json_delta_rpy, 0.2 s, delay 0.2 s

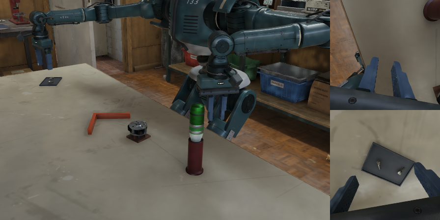R 515 -507 89, 0 0 -100, 12 -99 0, 95. L 298 390 108, -1 0 -100, 90 -44 -1, 24. Base. Camera 926 1011 499, -54 -75 -40, -81 58 0

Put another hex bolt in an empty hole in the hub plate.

{"right": {"position": {"x": -1.6, "y": 6.3, "z": -18.0}, "rotation": {"roll": 0.0, "pitch": 0.0, "yaw": -1.9}, "grip": 0.78}}
